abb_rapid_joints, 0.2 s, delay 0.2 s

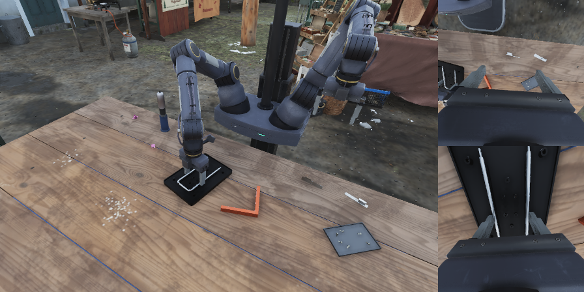R joints -5 60 15 74 -39 58 -129, 564 -72 789, 1 0 -100, 22 97 0, 77. L joints 6 -13 -1 108 -20 83 -5, 297 332 1056, 0 0 -100, 0 100 0, 110. Torso joints 455. Base. Camera 1104 316 1474, -69 -36 -63, -48 88 2
T_ROB_R: MoveAbsJ [-5.4,59.7,14.7,74.4,-39.0,58.2,-129.1], vmax, fine, tool0;
T_ROB_R: g_MoveTo 77.5;
T_ROB_L: MoveAbsJ [6.3,-12.7,-0.6,107.7,-20.1,83.0,-4.7], vmax, fine, tool0;
T_ROB_L: g_MoveTo 110.0;
Set_torso [455.0];
Set_base [0.0,0.0,0.0];

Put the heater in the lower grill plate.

T_ROB_R: MoveAbsJ [-5.3,60.0,14.6,74.6,-39.2,57.8,-129.0], vmax, fine, tool0;
T_ROB_R: g_MoveTo 67.8;
Set_base [0.0,0.2,0.0];
